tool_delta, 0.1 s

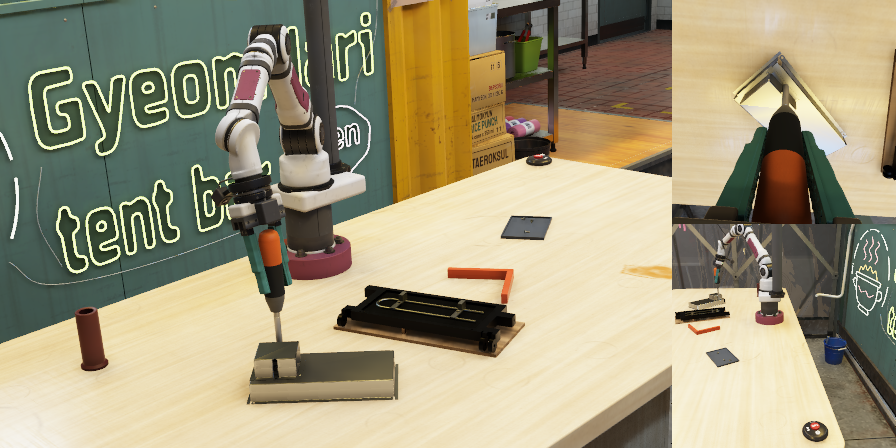R -140 580 1488, 17 97 -18, 75 0 66, 34. Camera 748, -2 31 95, 100 7 0

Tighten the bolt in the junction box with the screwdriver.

R501500503500501501490
